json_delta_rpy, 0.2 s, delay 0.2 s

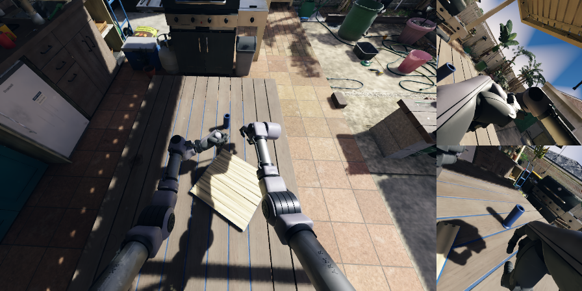R 697 -157 829, 0 1 -100, 89 46 0, 5, tips 15 32 108, 22 61 109, 5 44 74, -11 40 66, -27 38 59. L 587 -56 973, -39 -91 11, -92 38 -8, 0, tips 35 -63 103, 21 -37 69, 5 -36 68, -11 -32 63, -26 -33 57. Base. Head 0 60. Camera 227 0 1568, 50 0 -87, 0 -100 0

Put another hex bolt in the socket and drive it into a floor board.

{"left": {"position": {"x": -1.4, "y": 1.1, "z": -0.5}}}
